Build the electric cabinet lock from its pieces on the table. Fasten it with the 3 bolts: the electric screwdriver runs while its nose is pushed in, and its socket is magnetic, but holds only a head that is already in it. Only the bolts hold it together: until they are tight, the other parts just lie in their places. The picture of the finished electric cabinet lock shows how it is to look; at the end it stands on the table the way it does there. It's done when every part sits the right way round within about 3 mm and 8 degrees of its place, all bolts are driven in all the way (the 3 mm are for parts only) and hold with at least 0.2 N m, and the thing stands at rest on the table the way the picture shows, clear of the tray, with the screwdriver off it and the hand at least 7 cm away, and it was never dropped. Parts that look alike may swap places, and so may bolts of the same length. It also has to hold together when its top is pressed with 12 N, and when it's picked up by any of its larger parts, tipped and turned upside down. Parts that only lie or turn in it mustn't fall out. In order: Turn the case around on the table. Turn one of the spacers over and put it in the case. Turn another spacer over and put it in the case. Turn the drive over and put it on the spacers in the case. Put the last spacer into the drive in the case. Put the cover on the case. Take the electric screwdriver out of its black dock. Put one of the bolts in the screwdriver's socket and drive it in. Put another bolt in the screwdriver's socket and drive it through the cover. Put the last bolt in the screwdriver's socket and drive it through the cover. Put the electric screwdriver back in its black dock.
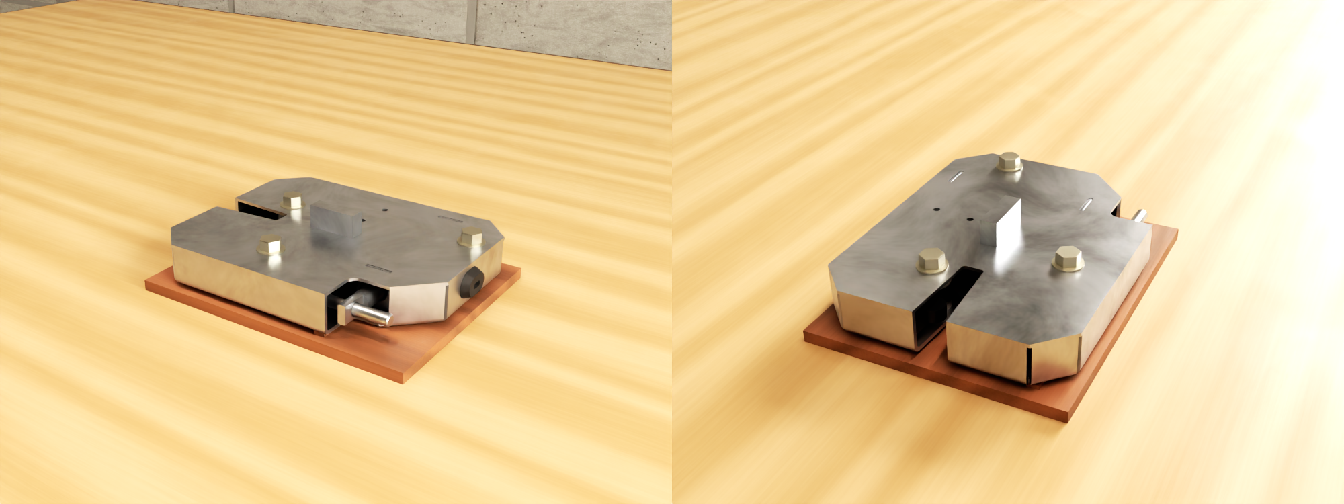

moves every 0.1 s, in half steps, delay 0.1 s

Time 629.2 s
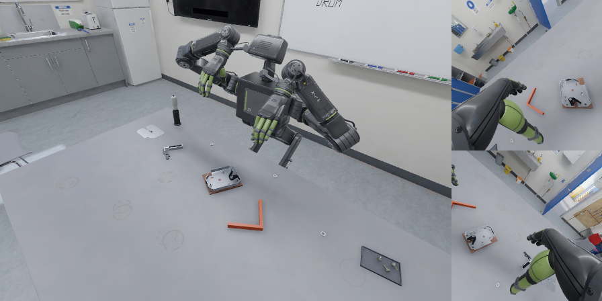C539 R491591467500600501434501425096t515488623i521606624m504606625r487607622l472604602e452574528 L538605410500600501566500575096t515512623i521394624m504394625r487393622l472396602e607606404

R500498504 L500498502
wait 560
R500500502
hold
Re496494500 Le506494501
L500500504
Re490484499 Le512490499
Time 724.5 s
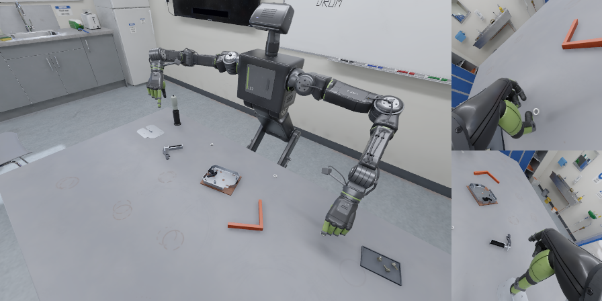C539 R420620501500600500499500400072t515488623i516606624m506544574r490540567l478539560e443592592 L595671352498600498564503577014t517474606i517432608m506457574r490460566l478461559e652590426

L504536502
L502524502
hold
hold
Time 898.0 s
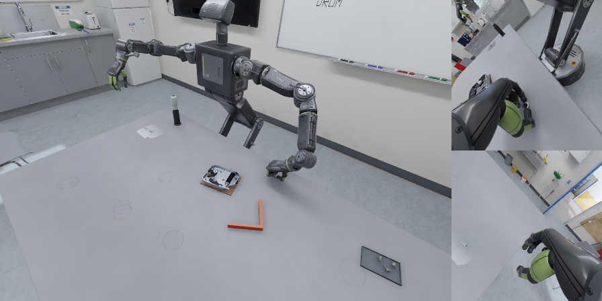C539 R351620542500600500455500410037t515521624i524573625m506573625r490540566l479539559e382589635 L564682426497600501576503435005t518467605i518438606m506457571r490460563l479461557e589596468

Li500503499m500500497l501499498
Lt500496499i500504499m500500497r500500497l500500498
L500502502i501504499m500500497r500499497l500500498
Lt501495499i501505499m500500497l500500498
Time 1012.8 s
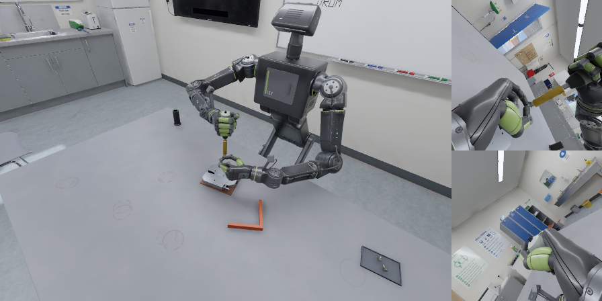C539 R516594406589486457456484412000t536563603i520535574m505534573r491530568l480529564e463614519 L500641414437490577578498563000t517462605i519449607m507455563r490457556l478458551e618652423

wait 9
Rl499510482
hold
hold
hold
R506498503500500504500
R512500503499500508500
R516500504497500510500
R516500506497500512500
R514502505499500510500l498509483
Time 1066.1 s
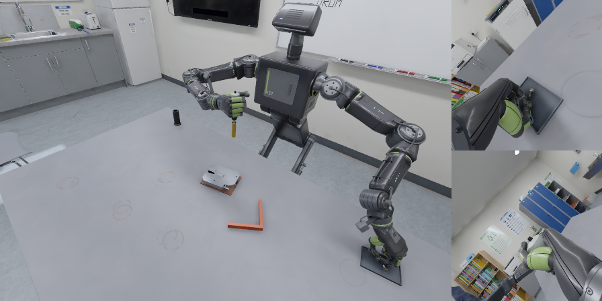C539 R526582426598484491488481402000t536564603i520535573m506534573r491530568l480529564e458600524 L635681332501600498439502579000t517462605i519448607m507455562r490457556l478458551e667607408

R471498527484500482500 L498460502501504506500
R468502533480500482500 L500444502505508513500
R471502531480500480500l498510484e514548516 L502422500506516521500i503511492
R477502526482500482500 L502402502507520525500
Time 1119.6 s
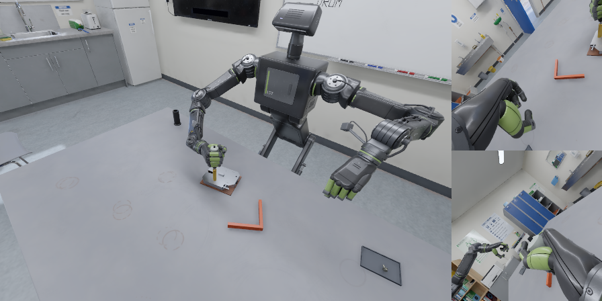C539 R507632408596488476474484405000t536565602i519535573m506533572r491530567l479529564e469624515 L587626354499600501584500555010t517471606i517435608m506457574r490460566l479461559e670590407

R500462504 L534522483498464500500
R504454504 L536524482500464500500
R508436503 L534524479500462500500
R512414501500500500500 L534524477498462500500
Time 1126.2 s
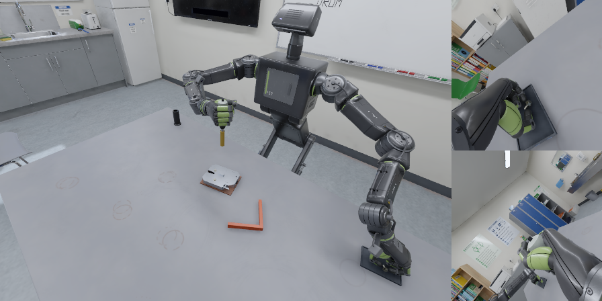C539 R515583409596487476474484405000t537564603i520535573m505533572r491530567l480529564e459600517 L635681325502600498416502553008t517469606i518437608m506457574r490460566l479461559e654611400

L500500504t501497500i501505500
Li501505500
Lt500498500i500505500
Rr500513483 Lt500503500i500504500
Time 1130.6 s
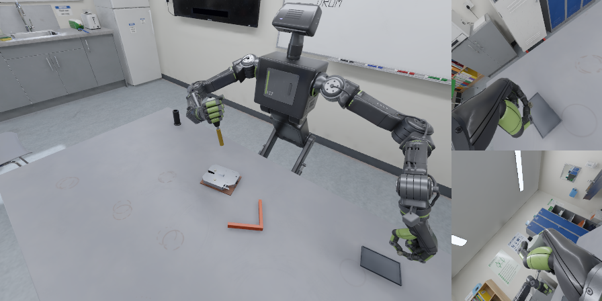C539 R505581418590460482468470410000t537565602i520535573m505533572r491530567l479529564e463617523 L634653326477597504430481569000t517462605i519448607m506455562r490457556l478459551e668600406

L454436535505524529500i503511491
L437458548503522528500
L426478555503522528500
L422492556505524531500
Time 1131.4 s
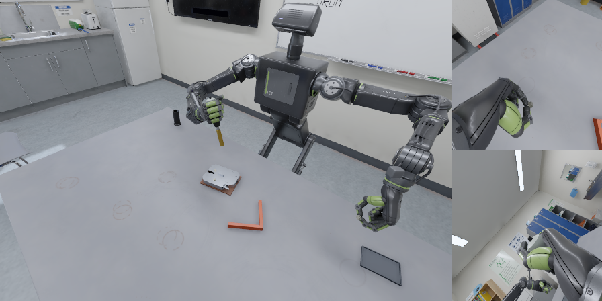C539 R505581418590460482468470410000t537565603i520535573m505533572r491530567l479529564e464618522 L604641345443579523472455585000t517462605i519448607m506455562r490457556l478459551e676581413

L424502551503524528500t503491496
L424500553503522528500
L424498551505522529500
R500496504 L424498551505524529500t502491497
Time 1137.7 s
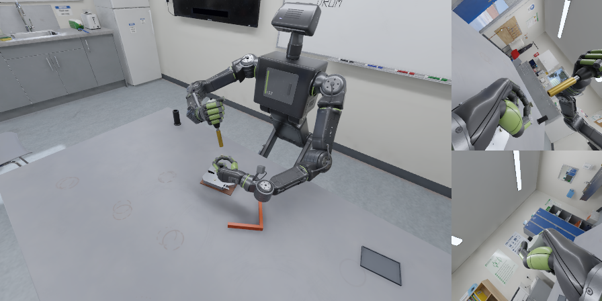C539 R506583416591464478467473409000t537565603i520534573m505533572r491530567l479529564e463616522 L498640414467488594594500534000t518463606i519449607m506455562r490457556l478459551e602645416

R534528465524512523500 Li503512490
R531526469522510520500
R522522480514508516500t497510494
R513518491507504509500
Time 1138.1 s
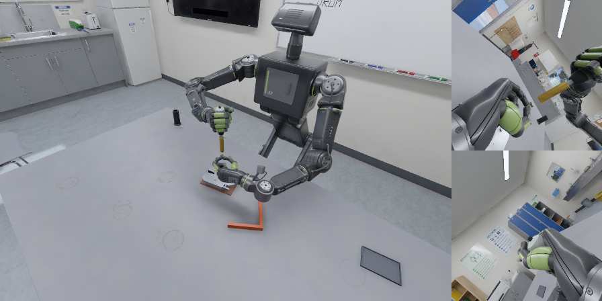C539 R513591408593483467464483408000t537564603i520534573m505533572r491530567l479529564e461610519 L498640414467488594594500534000t518463606i519449607m506455562r490457556l478459551e602645416

R506512499t497510493
hold
L502496502
Rl499510484
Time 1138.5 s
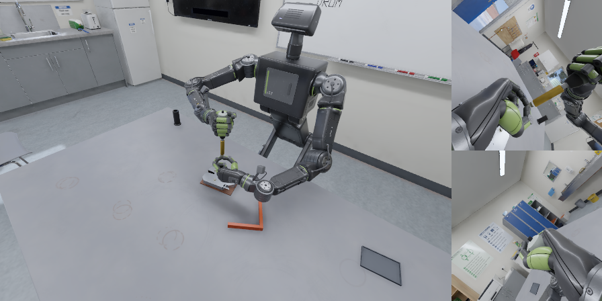C539 R514594407593487465463484409000t537565602i520534573m505533572r491530567l479529564e462610519 L498640414467488594594500534000t518463606i519449607m506455562r490457556l478459551e602645416

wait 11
Rt497509495
hold
Rr500513483
hold
hold
hold
hold
hold
hold
Rt497510494
hold
hold
hold
R501496506498500502500
R505496513494500503500
R506498517491500505500t497510493
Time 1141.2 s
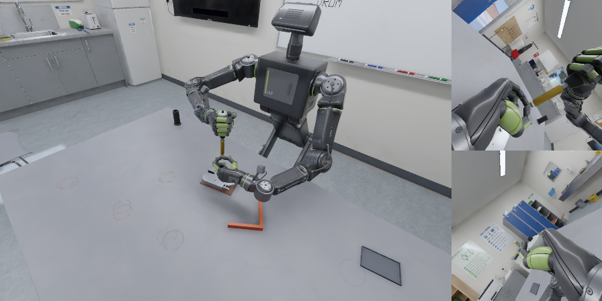C539 R514594407593487465463483409000t537565603i520534573m505533572r491530567l480529564e462610519 L498640414467488594594500534000t518463606i519449607m506455562r490457556l478459551e602645416

R505498515492500503500
R503498510494500501500
R504502504
R502504500
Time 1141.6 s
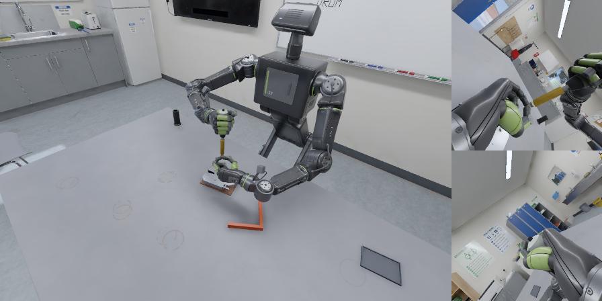C539 R515594410593486465463478410000t537565602i520534573m505533572r491530567l480529564e462614521 L498640414467488594594500534000t518463606i519449607m506455562r490457556l478459551e602645416

R502504498
hold
hold
Rl498510485
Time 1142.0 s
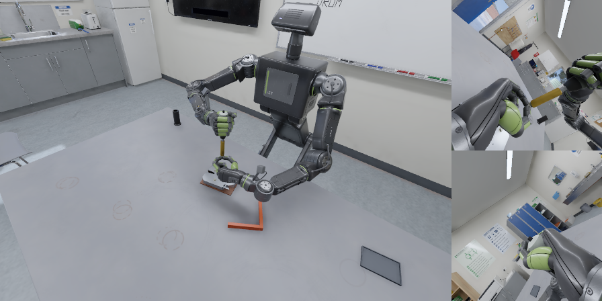C539 R515595409593486466463477410000t537565602i520534573m505533572r491530567l480529564e463615521 L498640414467488594594500534000t517463606i519449607m506455562r490457556l478459551e602645416

hold
hold
hold
hold
hold
hold
Rl499510484
hold
hold
hold
hold
hold
Rt497509495
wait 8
R502498502t497510494
R502500502
R502502500
R502500500
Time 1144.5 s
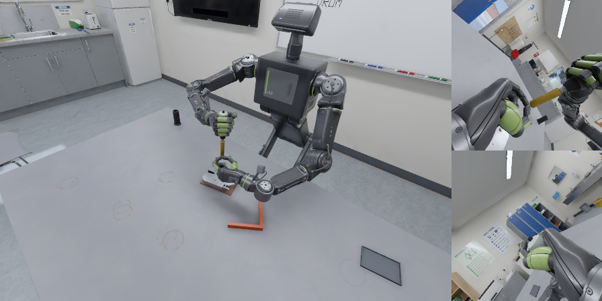C539 R515596409593486465463477410000t537565603i520534573m505533572r491530567l479529564e463615521 L498640414467488594594500534000t518463606i519449607m506455562r490457556l478459551e602645416

Rt497510493
hold
R502496502
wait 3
Li503512489
hold
hold
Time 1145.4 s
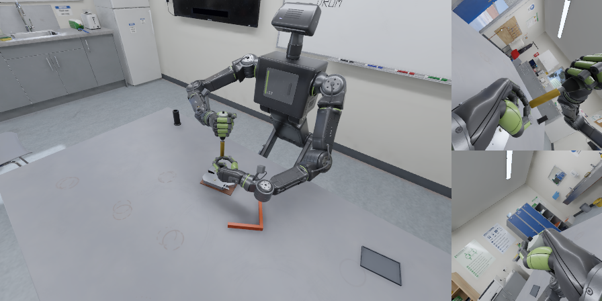C539 R515596409593486465463477410000t537565602i520534573m505533572r491530567l479529564e463615521 L498640414467488594594500534000t518463606i519449607m506455562r490457556l478459551e602645416

hold
Ri501507479
hold
hold
hold
Rr501513483
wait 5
Rt497509495
hold
hold
hold
Rr500513483
hold
Ri502507479
hold
hold
Rt497510494
hold
hold
Rt497510493
hold
Lt501494498i502510491
Lt500497499i501505496
R502498502 L500498500t500501500i500499500
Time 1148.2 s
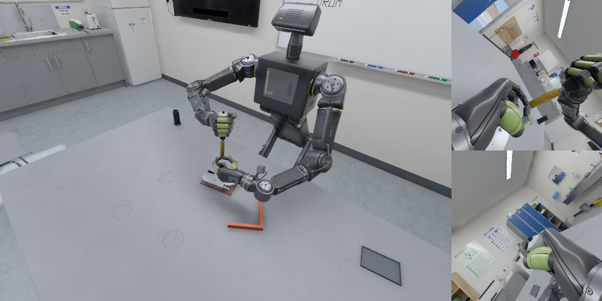C539 R515596409593486465463477410000t536565602i519534573m505533572r491530567l479529564e463615521 L498640414467488594594500534000t518463606i520449607m506455562r490457556l478459551e602645416

L505498490t500503500i500497500
L510498477t500505501i500495500
R502498500 L513496467498500500500t499510501i498486500m500501504r500500503l500500502
L516492463494500499500t500507502i498489501m500502507r500501504l500501503e500478476
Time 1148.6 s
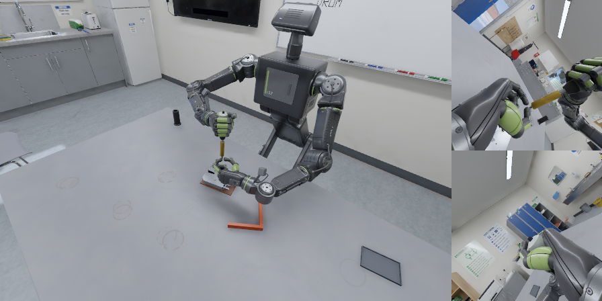C539 R515596409593486466463477410000t536565602i519534573m505533572r491530567l479529564e463615521 L499640410467488594594500534002t518467606i519445607m506455563r490457556l478459551e601644415

R521498510502496502500 L519468470484500494500t500503500m500501508r500502507l501502506
R546498521502490502500 L524444482475500491500m500500506l500501503
R569508533504482502500 L540438486467500491500m500500505r500500504
R578522538504478500500 L556448480465500488500r500500502l500500502
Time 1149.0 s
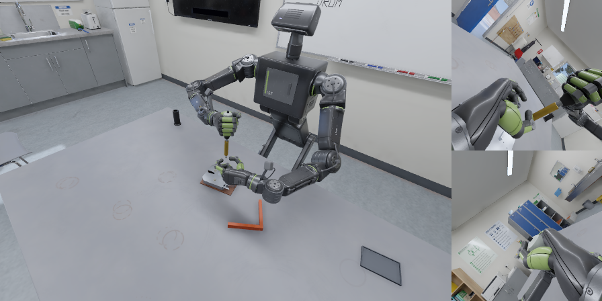C539 R521597412595487470468478408000t536565602i519534573m505533572r491530567l479529564e463615521 L504633404467503594594500533011t518471607i518435608m506456571r490459563l478460556e605639409

R561548528504478500500 L567462475465500486500r500500502
R535578514506476501500 L573474471463500488500
R512594505506476503500 L574480469463502488500r500500502l500500502
R500594502504476502500 L573480471465502488500
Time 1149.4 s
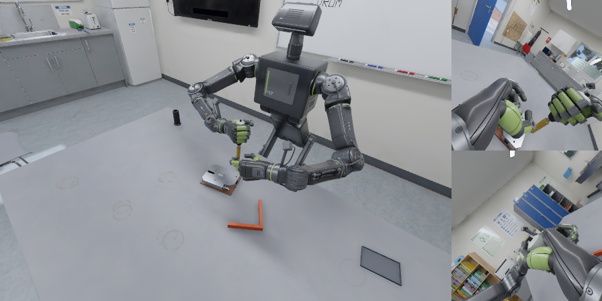C539 R532610418598487487484482403000t536565602i519534573m505533572r491530567l479529564e464617519 L519627398468532589594500534011t518471607i518435608m506457574r490459565l478460558e620630401

R498574502504482502500 L575480476465500488500e564454480
R498548500502488502500 L576484480465500488500l501501501
R502528500 L576486480465502488500
R504518500 L573486477465502488500
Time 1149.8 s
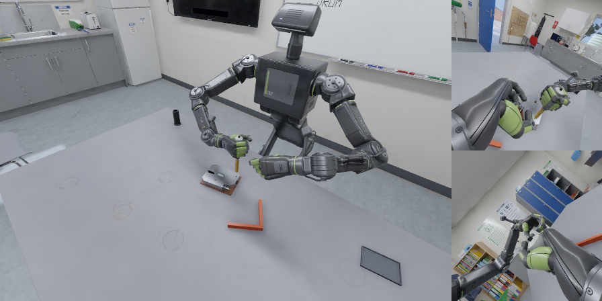C539 R532625418599487498496484401000t536565602i519534573m505533572r491530567l479529564e467620514 L536624392472557577594500534011t518471607i518435608m506457574r490459566l479461560e635620397

R502510502 L573486477465500486500
R498502502t498509495 L573486477463500486500
L571488479463502488500
L571488479465502488500
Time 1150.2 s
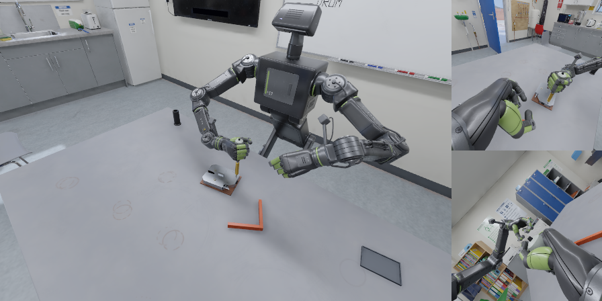C539 R532627418599487498496484401000t537565602i519534573m505533572r491530567l479529564e468621513 L552623386479578558594500534011t518471607i518435608m506457574r490459566l479461560e648611397

L571488479465500488500
L573486479465500488500
L573488479465500486500
Rl498510485 L573488477465500486500
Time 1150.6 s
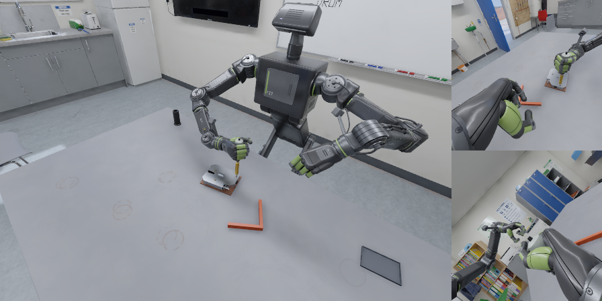C539 R532627418599488498496484401000t537565603i520534573m505533572r491530567l479529564e468621513 L569621380487593535594500534011t518471607i518435608m506457574r490459566l479461560e660601401

L573490477465500486500
Rt497510493 L571490479465502488500
Rl499510485 L558490482471502491500
L544490486477500492500
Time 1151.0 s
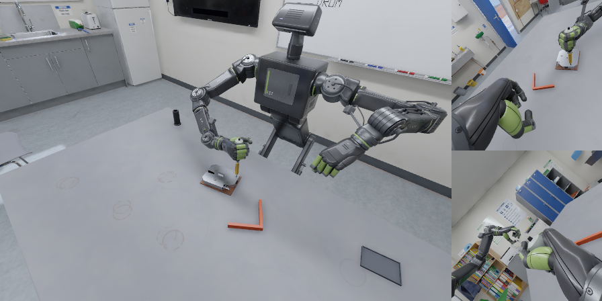C539 R532627418599488498496484401000t537565602i520534573m505533572r491530567l479529564e468621513 L585620374496599510594500533011t518471607i518435608m506457574r490459566l479461560e673587410

R500498502 L525494493486500495500
hold
L502498502
hold
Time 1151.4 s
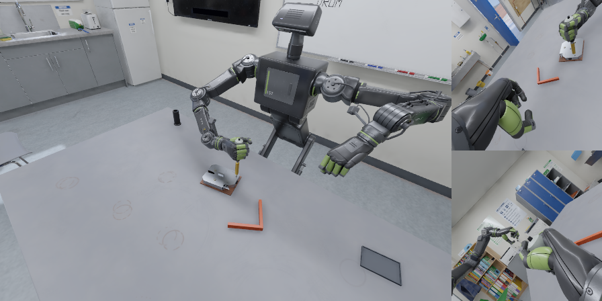C539 R532627418599488498496484401000t537565602i520534573m505533572r491530567l479529564e468621513 L589619372499600502594500533011t518471607i518435608m506457574r490459566l479461560e677579414

hold
hold
hold
hold
hold
hold
hold
Rt497509495
hold
hold
hold
hold
hold
hold
hold
hold
Rt496510494
Rl499510484
hold
hold
Rt497510493
hold
hold
hold
hold
hold
hold
hold
hold
Rl498510485
hold
hold
hold
hold
Rt498509494
hold
Rl499510484
hold
hold
Rt497509495
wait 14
R499500506
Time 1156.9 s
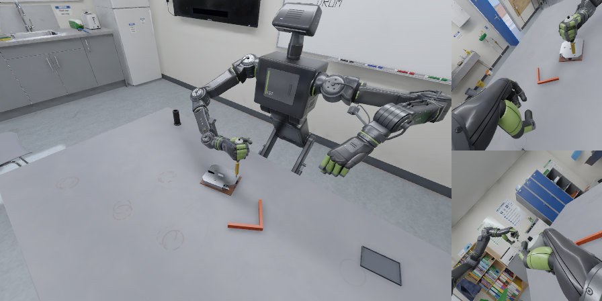C539 R532627418599488498496484401000t537565602i520534573m505533572r491530567l479529564e468621513 L589619372499600502594500533011t518471607i518435608m506457574r490459566l479461560e678579414

R499502508
R499502506
R500502504
hold
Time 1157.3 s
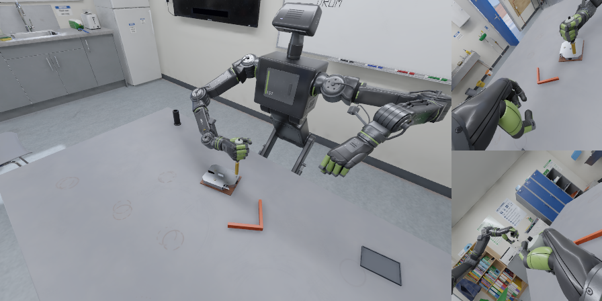C539 R532628418599488498496484401000t537565602i520534573m505533572r491530567l479529564e468622513 L589619372499600502594500533011t518471607i518435608m506457574r490459566l479461560e678579414

R502500502t497510494
R502500502
R500500504
R500500504
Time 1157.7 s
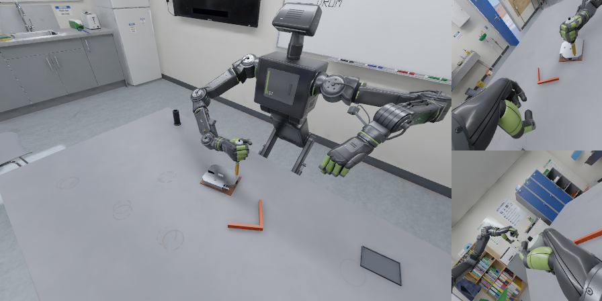C539 R532629418599488498496484401000t537565603i520534573m505533572r491530567l479529564e469622513 L589619372499600502594500533011t518471607i518435608m506457574r490459566l479461560e678579414

hold
Rt497510493
R500496502
Rm500509484
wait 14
Rt497509494
hold
hold
hold
Rt497509495
hold
hold
R500500502
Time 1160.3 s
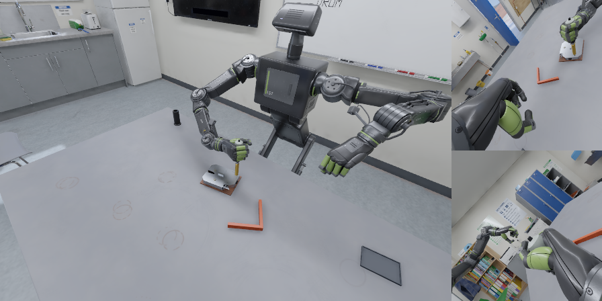C539 R532629418599488498496484401000t537565602i520534573m506533572r491530567l479529564e469622513 L589619372499600502594500533011t518471607i518435608m506457574r490459566l479461560e678579414

R500506502
R502512504
R502514504
R500514502
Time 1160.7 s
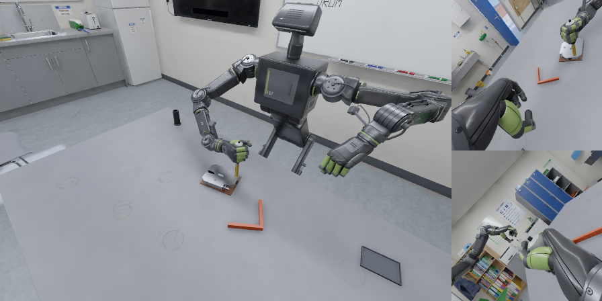C539 R532631419599488498496483401000t537565602i520534573m506533572r491530567l479529564e469623513 L589619372499600502594500533011t518471607i518435608m506457574r490459566l479461560e678579414

R500516502
hold
R498508502
hold
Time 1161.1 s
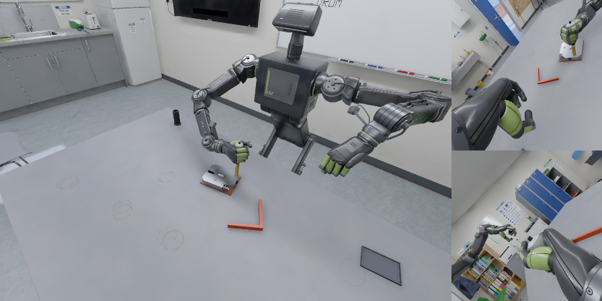C539 R533632419599489498497483401000t537565602i520534573m506533572r491530567l480529564e470624513 L589619372499600502594500533011t518471607i518435608m506457574r490459566l479461560e677579414

hold
hold
hold
R498508502m499509484
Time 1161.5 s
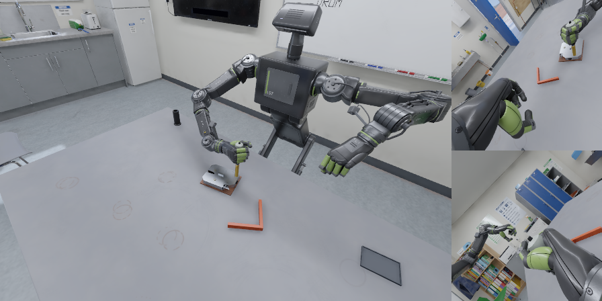C539 R532632418599489498497483401000t537565602i520534573m506533572r491530567l480529564e469623513 L589619372499600502594500533011t518471607i518435608m506457574r490459566l479461560e677579414

hold
hold
R498508504
hold
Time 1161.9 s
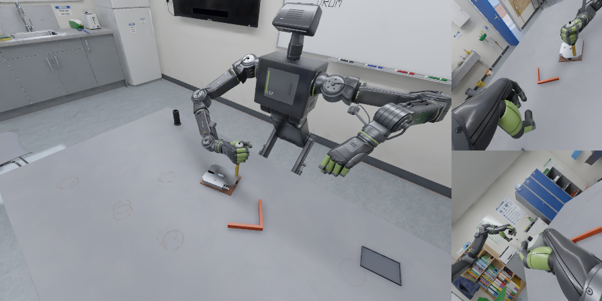C539 R532632418599489498497484401000t537565602i520534573m505533572r491530567l480529564e470624513 L589619372499600502594500533011t518471607i518435608m506457574r490459566l479461560e677579414

hold
R498508502
hold
hold
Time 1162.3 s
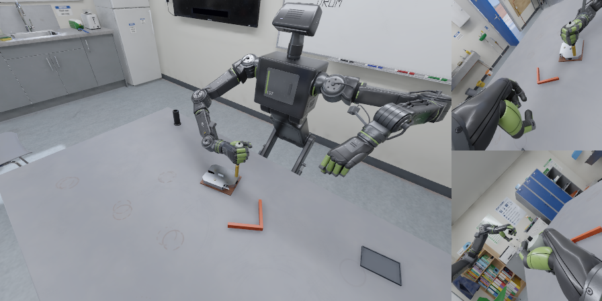C539 R532633419599489498497483401000t537565602i520534573m505533572r491530567l480529564e470624513 L589619372499600502594500533011t518471607i518435608m506457574r490459566l479461560e677579414

R498508502
hold
hold
R498508504i502508480
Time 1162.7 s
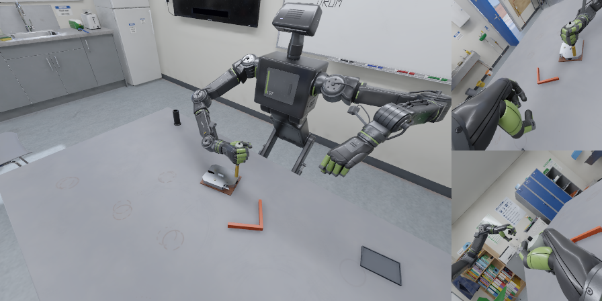C539 R532633418599489498497484401000t537565602i520534573m505533572r491530567l480529564e470624513 L589619372499600502594500533011t518471607i518435608m506457574r490459566l479461560e677579414

Rm500509483
hold
R498508502
Rt497510494
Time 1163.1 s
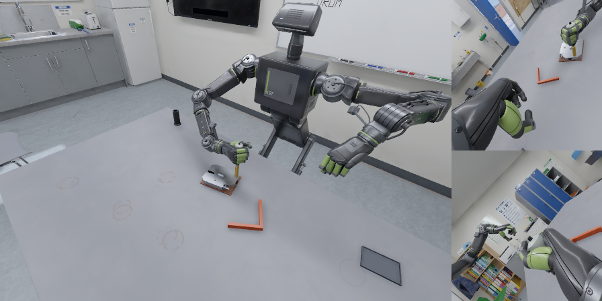C539 R532633419599489498497483401000t537565602i520534573m505533572r491530567l480529564e470624513 L589619372499600502594500533011t518471607i518435608m506457574r490459566l479461560e677579414

hold
hold
R498508502l499510485
R498508504
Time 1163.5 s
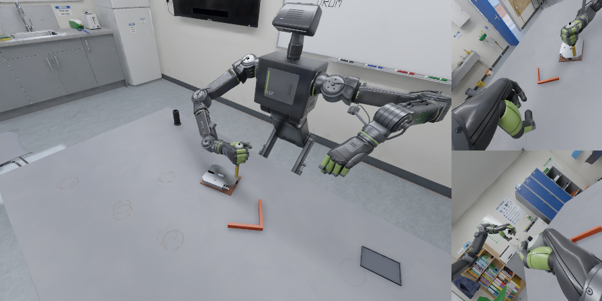C539 R532633418599489499497484401000t537565602i520534573m505533572r491530567l480529564e470624512 L589619372499600502594500533011t518471607i518435608m506457574r490459566l479461560e677579414

hold
hold
hold
Rt496510493
R498508502m500509484
hold
hold
R498508504t497509494
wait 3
R498510502l498510485
hold
R498508502i501508479
hold
hold
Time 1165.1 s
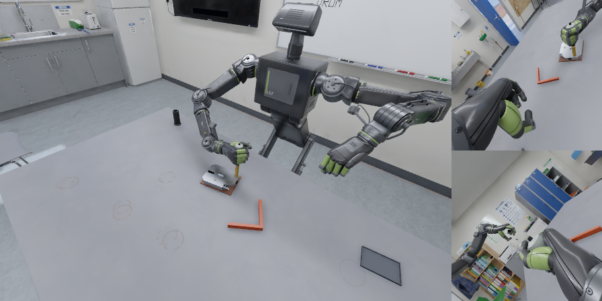C539 R533634418599489498497484401000t536565601i519534573m505533572r491530567l480530564e470624513 L589619372499600502594500533011t518471607i518435608m506457574r490459566l479461560e677579414

Rt497508495l499510485
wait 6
Rm499509484
hold
hold
hold
hold
Ri502508479r500513484
hold
hold
Rt498508495
Rm500509484
hold
hold
hold
hold
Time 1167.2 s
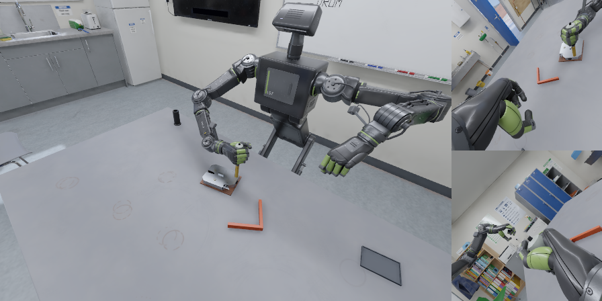C539 R533634418599489498497484401000t537565601i520534573m505533572r491530567l480530564e470624513 L589619372499600502594500533011t518471607i518435608m506457574r490459566l479461560e677579414

hold
Rl498510485
hold
Rt497508495
hold
hold
hold
hold
hold
hold
Rl499510484
hold
hold
hold
hold
hold
hold
Rt496509495
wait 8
Rt497509495
hold
hold
Rt497509494
hold
Ri501508480
hold
hold
hold
hold
hold
hold
hold
Ri502508480
hold
hold
hold
hold
hold
hold
hold
Rl498510485
hold
hold
hold
hold
hold
hold
Rt498509494
Rl499510484
hold
hold
hold
hold
hold
Ri502508479
hold
hold
hold
R498500504t497509495
R498486504500500500500
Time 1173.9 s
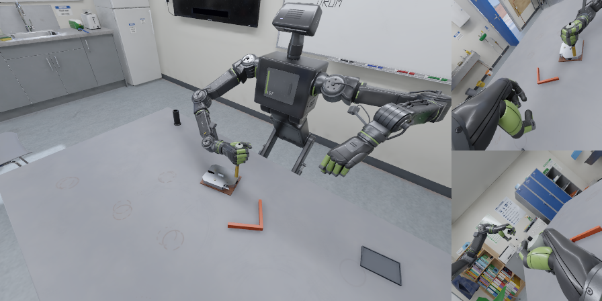C539 R533634418599489498496484401000t537565602i520534573m505533572r491530567l480529564e470624513 L589619372499600502594500533011t518471607i518435608m506457574r490459566l479461560e677579414

R500478502
R500474502500500500500t496509494
R502474504
R502476504
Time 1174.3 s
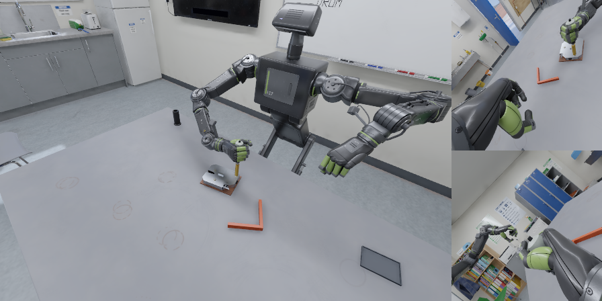C539 R532630418599489498497484401000t537565602i520534573m505533572r491530567l479529564e469622513 L589619372499600502594500533011t518471607i518435608m506457574r490459566l479461560e677579414

R499464506498506502500
R495444510498514502500i501508480
R486428521500522500500
R470420539500526500500
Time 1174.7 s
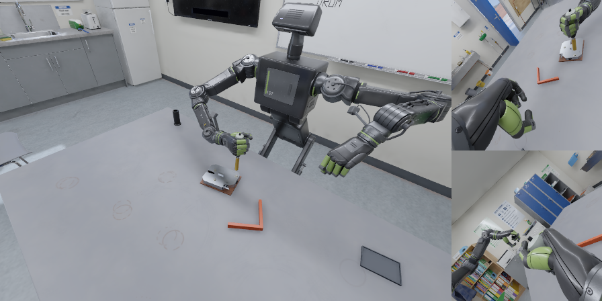C539 R532620419599489491490484402000t536565602i519534573m505533572r491530567l479529564e466620516 L589619372499600502594500533011t518471607i518435608m506457574r490459566l479461560e678579414

R450434559500526500500
R436462572500526500500
R430484579498528500500
R429496581498528500500
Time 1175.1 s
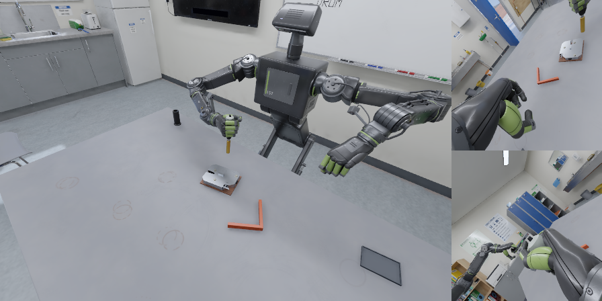C539 R520609431595489471470484406000t536565602i519534573m505533572r491530567l479529564e461616536 L589619372499600502594500533011t518471607i518435608m506457574r490459566l479461560e678579414

R429500581500526500500
R429500581500526500500
R431500581498526500500i502508480
R431500583498526500500l498510485
